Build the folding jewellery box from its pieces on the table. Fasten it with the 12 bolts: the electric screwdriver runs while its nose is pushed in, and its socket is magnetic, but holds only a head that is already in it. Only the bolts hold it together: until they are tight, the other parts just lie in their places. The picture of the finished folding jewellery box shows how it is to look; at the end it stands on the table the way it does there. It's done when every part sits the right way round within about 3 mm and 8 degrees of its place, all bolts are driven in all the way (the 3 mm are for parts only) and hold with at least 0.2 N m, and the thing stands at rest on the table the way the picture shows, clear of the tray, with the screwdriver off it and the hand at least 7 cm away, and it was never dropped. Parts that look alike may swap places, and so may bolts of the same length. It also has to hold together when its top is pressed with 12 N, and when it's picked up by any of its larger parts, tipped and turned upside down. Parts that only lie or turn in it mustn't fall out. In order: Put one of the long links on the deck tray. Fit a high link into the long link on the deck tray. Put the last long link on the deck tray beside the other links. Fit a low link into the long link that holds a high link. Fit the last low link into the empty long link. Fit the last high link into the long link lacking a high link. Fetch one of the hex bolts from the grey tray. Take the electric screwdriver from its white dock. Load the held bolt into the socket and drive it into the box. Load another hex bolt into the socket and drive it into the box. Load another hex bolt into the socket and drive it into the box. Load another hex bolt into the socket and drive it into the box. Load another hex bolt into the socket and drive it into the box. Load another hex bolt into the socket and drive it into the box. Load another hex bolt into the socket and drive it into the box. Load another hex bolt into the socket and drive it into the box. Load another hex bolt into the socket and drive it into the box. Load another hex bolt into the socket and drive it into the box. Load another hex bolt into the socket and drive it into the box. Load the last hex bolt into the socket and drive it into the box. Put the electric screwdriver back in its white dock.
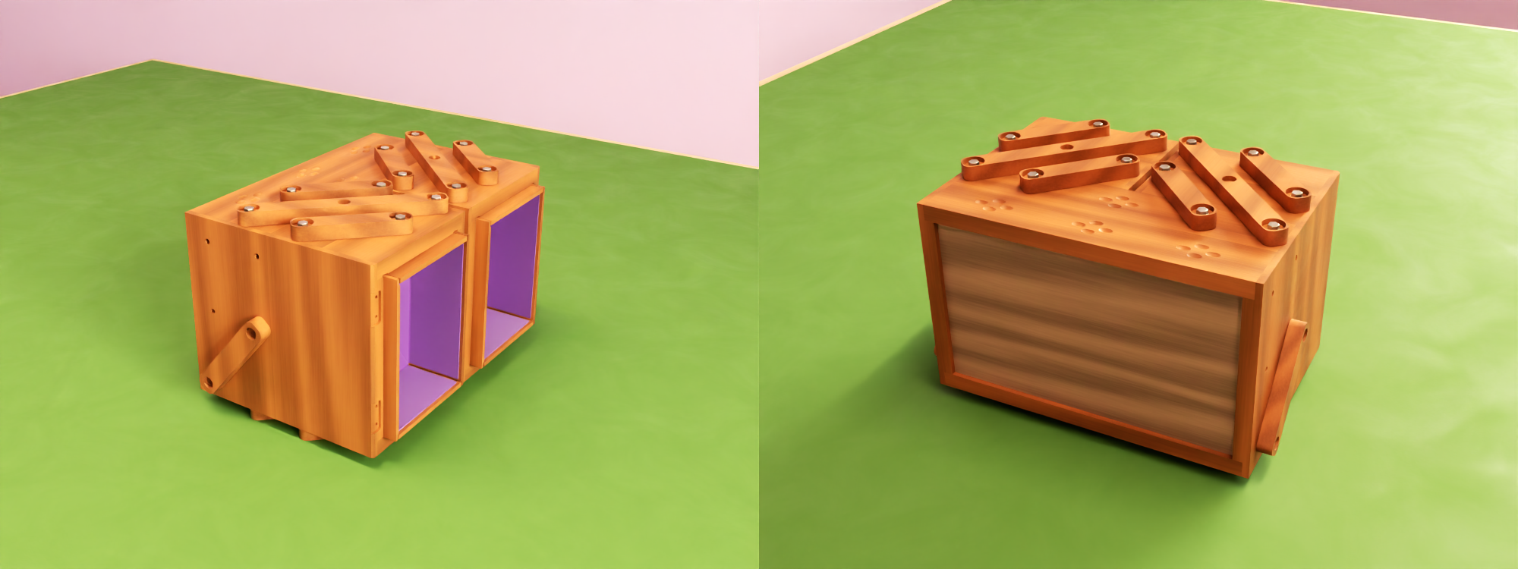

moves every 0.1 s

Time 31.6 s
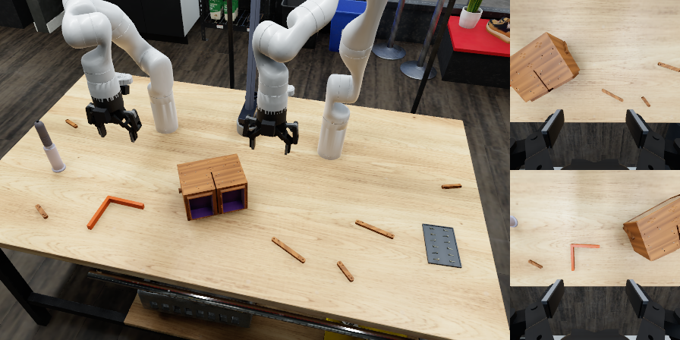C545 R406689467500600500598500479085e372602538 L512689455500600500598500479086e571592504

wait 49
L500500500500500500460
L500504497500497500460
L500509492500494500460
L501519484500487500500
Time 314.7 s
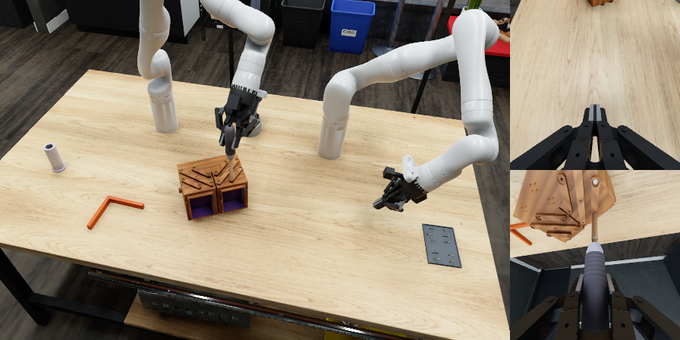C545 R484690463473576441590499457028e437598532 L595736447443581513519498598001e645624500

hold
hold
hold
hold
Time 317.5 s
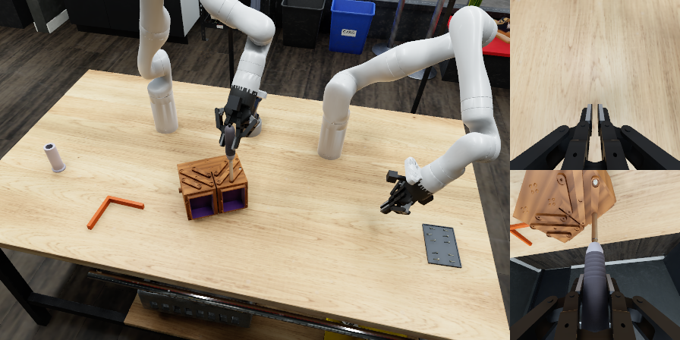C545 R484690463472575440590499457028e437598532 L602737444454588511519498598008e641620499

R500507501 L543507479495500479500
R500507500 L546507480495500479500
R499507500 L545506479495500481500
R499507500 L546507478496500484500
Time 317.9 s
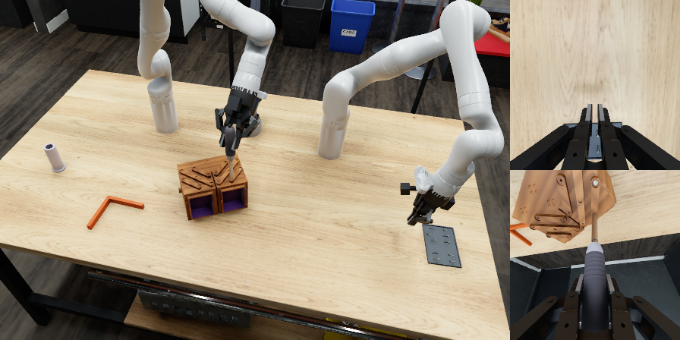C545 R484691463472575440590499457028e438598532 L622741435481598504518500598008e633616495

L546507476497500486500
R500507501 L547508476498500489500
L546509477498500492500
R500507500 L543512480499500495500
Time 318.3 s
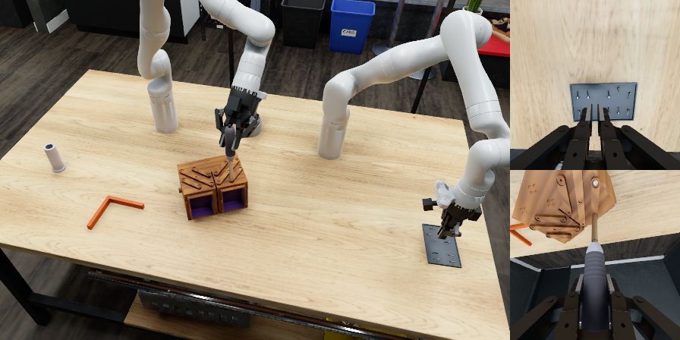C545 R484691464473575440590499457028e438598532 L642744425497600501518500598008e633620489

L536515483499501497500
R500507500 L526517488
L514515494
R500508500 L505511498
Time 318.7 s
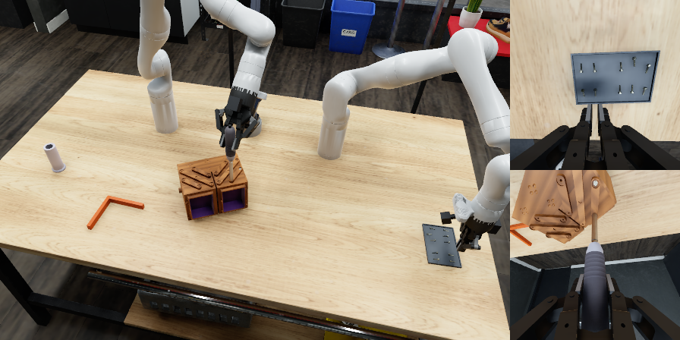C545 R484691463472575440590499457028e438598532 L654750420499600500519500598008e639628484

hold
R500508500 L500502500500500499500
hold
hold
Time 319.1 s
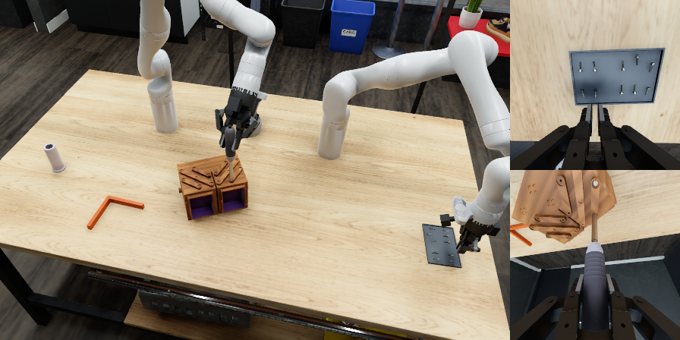C545 R484691463472575440590499457028e438598532 L654752419500600500519500598008e639629483

R500508500
R500508501
hold
R500509500
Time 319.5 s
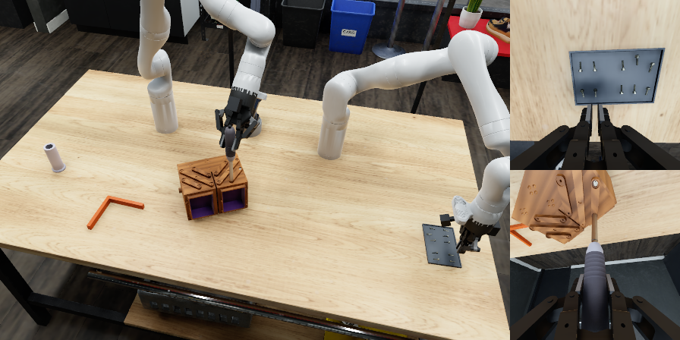C545 R484691463472575440590499457028e438598532 L654752419501600500519500598008e639629483

R500509500
hold
R500509501
hold
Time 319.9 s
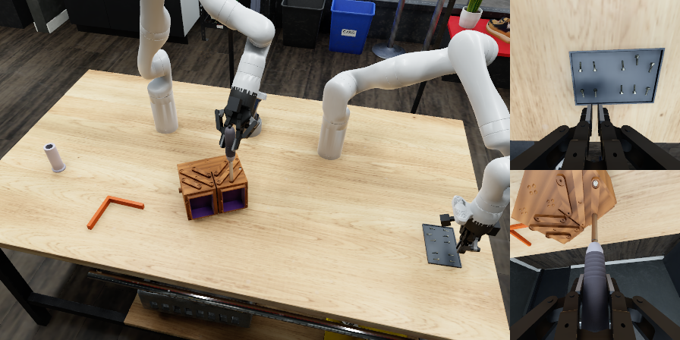C545 R484691463472575440590499457028e438598532 L654752419501600500519500598008e639629483

hold
hold
hold
hold
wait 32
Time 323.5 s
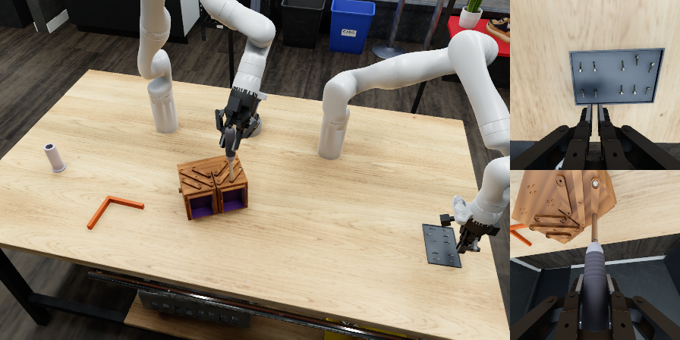C545 R484691463472575440590499457028e438598532 L654752419501600500519500598008e639629483

hold
hold
hold
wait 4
R500507501 L499502501500499500500
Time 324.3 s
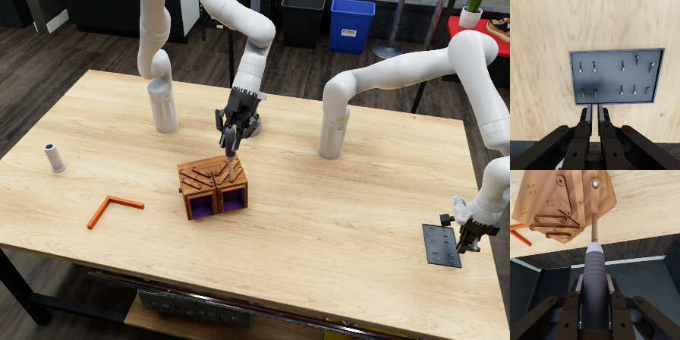C545 R484691463472575440590499457028e438598532 L654752419501600500519500598008e639629483

R500503501 L497508502500496500500
R500494500 L496513503500495500500
R502480500 L496515502500497501500
R508470499 L499513500500498500500
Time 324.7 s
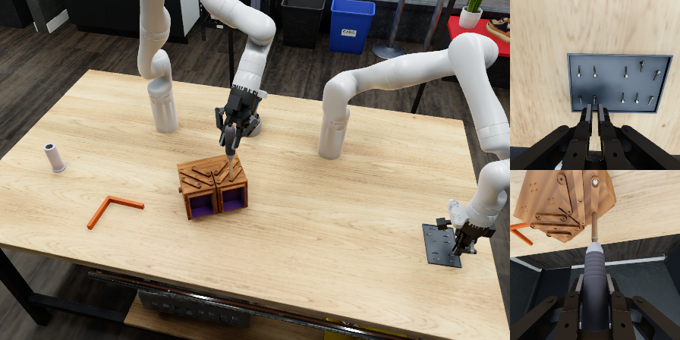C545 R484689464472576441590500457028e437598532 L653757420500600500514500599008e639630482

R523464497 L500510500
R534474496 L500507499
R540480495 L501505500
R542481494500501500500 L500504500
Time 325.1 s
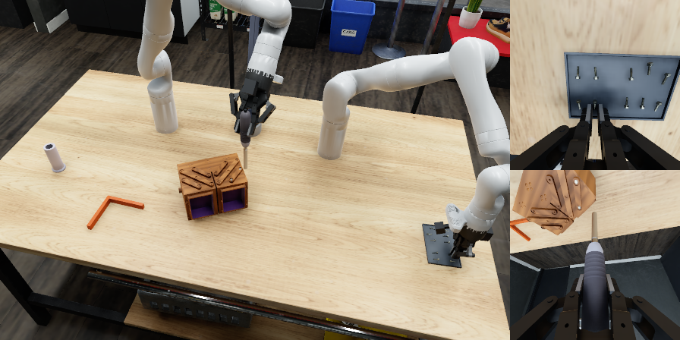C545 R497676462473576441590499457028e444601531 L653760420500600500513500599008e639632481

R543482495
R542484495
R540489495
R533494494
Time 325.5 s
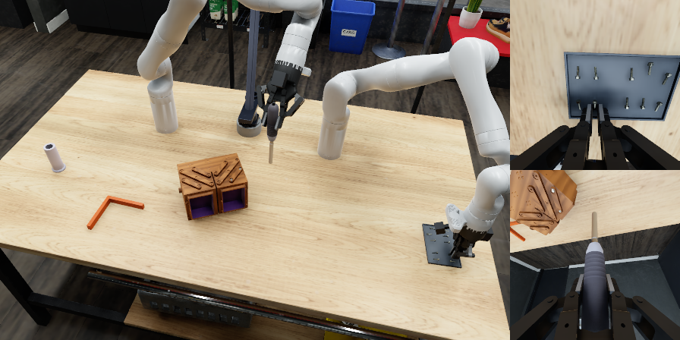C545 R515669460472577442590499456028e461611527 L653760420500600500513500599008e639632481

R523498496
R513500497
hold
hold
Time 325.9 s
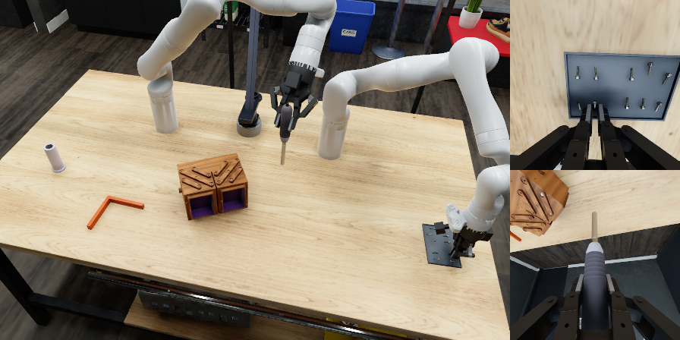C545 R522669459472576442590499456028e468616526 L653760420500600500513500599008e639632481

R500498500
hold
hold
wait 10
L500502500500500500497
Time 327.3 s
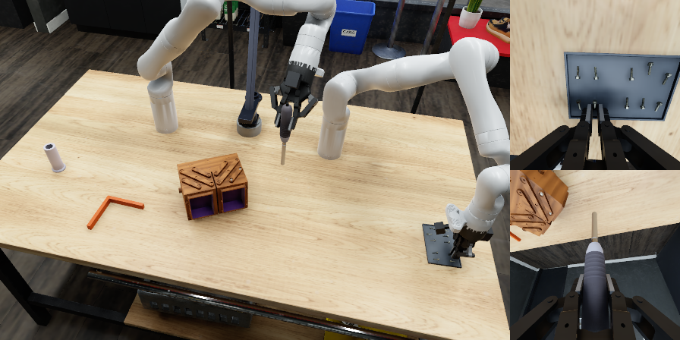C545 R522669459472576441590499456028e468615527 L653760420500600500513500599008e639632481

hold
hold
hold
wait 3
L500496501
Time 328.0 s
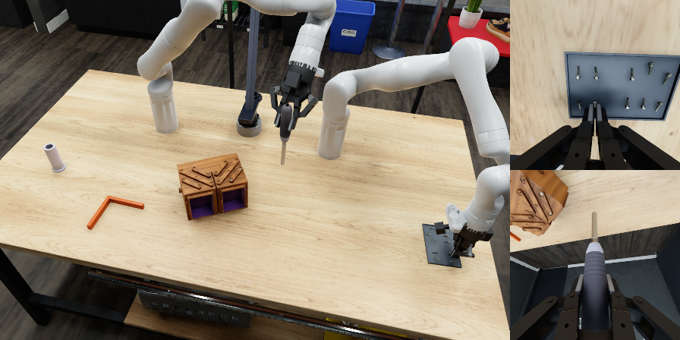C545 R522669459472576441590499456028e468615527 L653760420500600500513500599002e639632481

L499490501500500501500
L489481503500500504500
L476476506502501508500
L463478511503502512500
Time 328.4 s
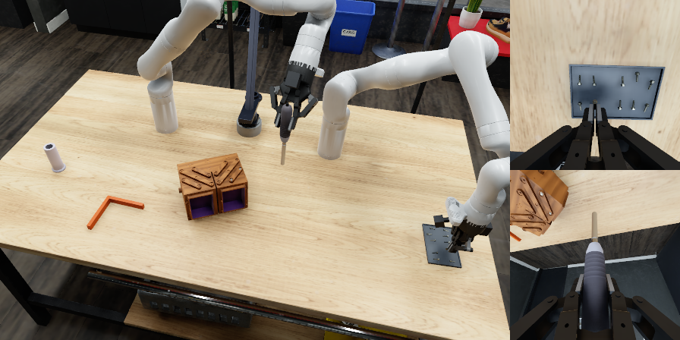C545 R522669459472576441590499456028e468615527 L647753422494600501514500599002e639628484

L454482515504502516500
L449485517504502518500
L450483516504502518500
L451483517504501518500
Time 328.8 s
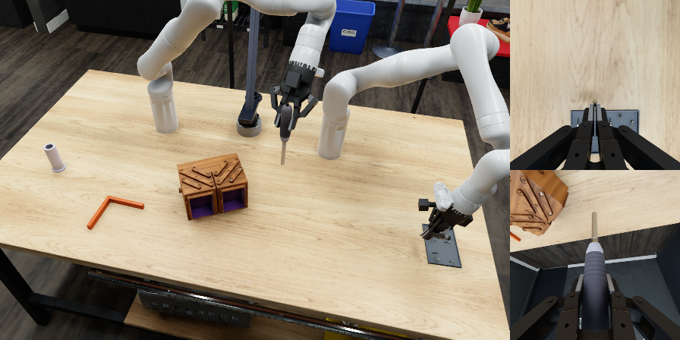C545 R522669459472576441590499456028e468615527 L627745428471595506517498599002e641627489

L450483517504501518500
L450484517504501518500
L450485517504501518500
L451485517503501519500
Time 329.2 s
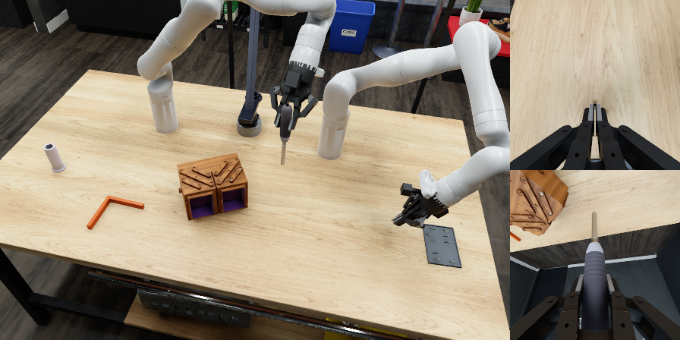C545 R522669459472576441590499456028e468615527 L605738435448585511519498598002e645629492

L450484517503501519500
L452483517504501518500
L450482517504501518500
L451483516504500518500
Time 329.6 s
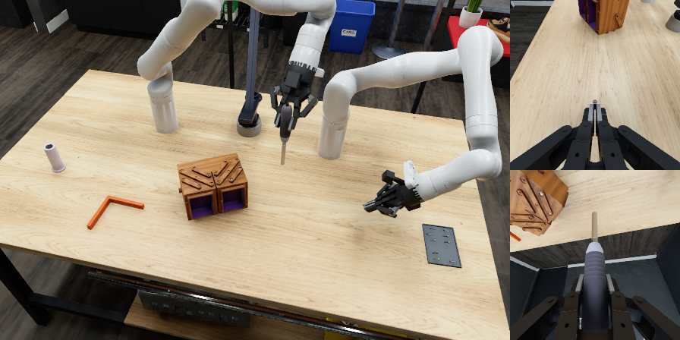C545 R522669459472576441590499456028e468615527 L584731442428568516521499598002e650633494

L451483516504500518500
L451483516504500518500
L451483517503500518500
L451483518503500518500
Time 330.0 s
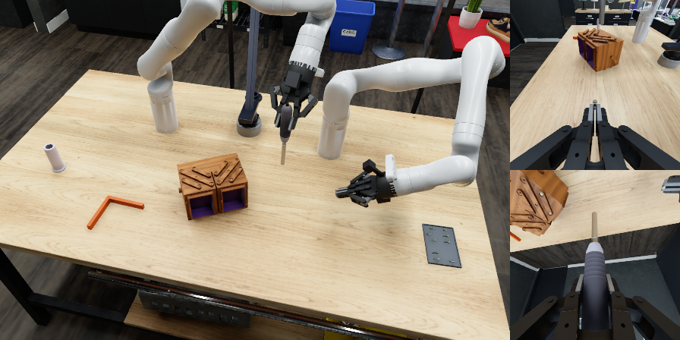C545 R522669459472576441590499456028e468615527 L562723449413546520522499598002e655641493

L451482517504500518500
L451483516504500517500
L451485515504499516500
L453490514503499513500
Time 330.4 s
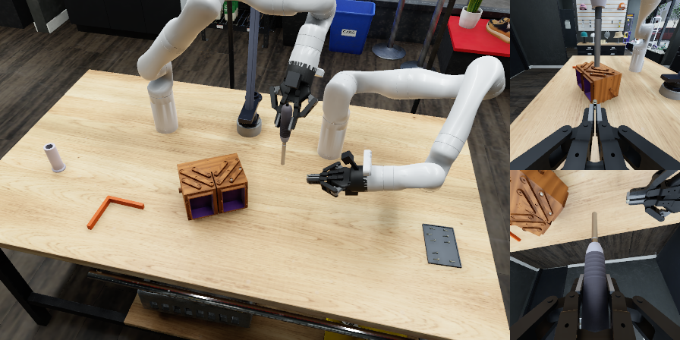C545 R522669459472576441590499456028e468615527 L541716455405522522522499598002e659654488

L457496512502499508500
L467500508501499504500
L478501504
L489502501
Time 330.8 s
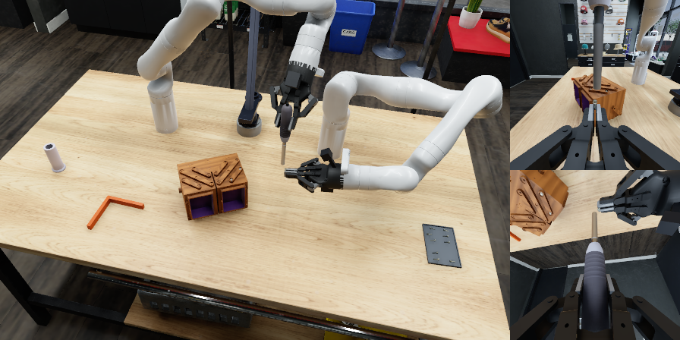C545 R522669459472576441590499456028e468615527 L526714459403514521522499598002e658663481

hold
L500501500
hold
hold
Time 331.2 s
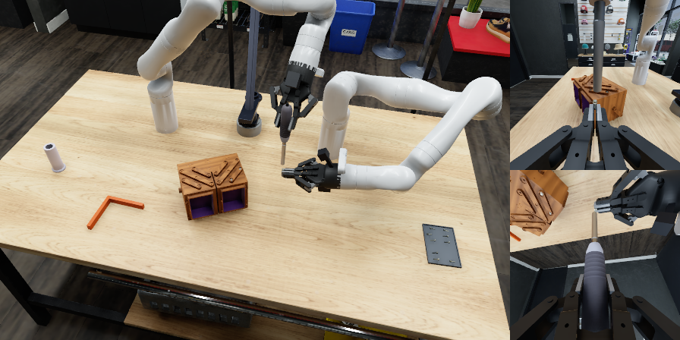C545 R522669459472576441590499456028e468615527 L525715459403514521521499598002e658663480

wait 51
R500500500
R501502498
R502505496
R501507497
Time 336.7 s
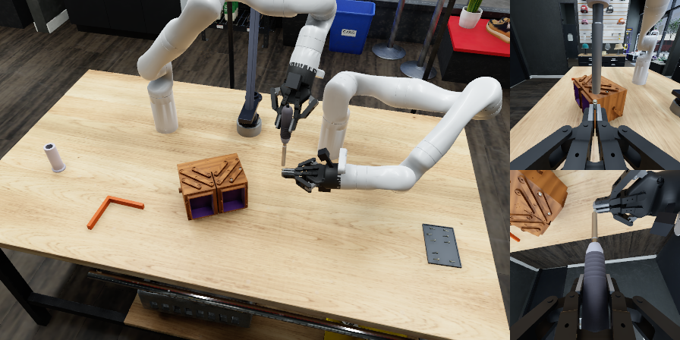C545 R522670458472576441590499456028e469616526 L525715459403514521521499598002e658663480

R500507499
R500505500
R500504500
R500503500
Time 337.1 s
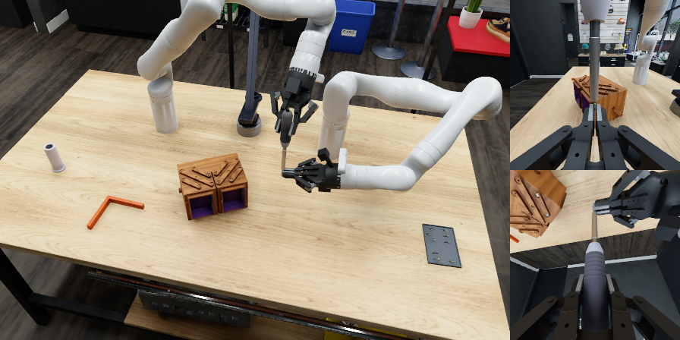C545 R522673458472576441590499456028e468616526 L525715459403514521521499598002e658663480

R500502500
R499502500
hold
R501502500
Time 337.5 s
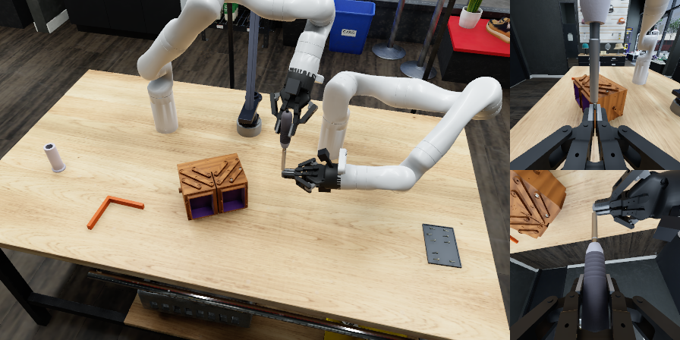C545 R522673458473576441590499456028e468616525 L525715459403514521521499598002e658663480

R502502501
R500502502
R498502502
R499502499
